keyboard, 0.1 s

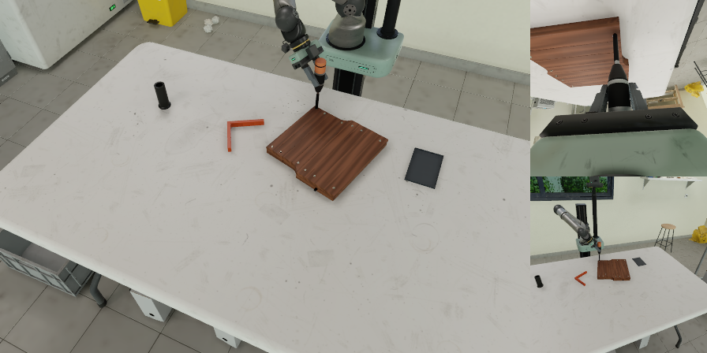R 156 926 1177, 49 75 -46, 68 1 73, 36. Base. Camera 1849, -2 77 63, 100 3 0

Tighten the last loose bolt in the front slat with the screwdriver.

> f1 x10
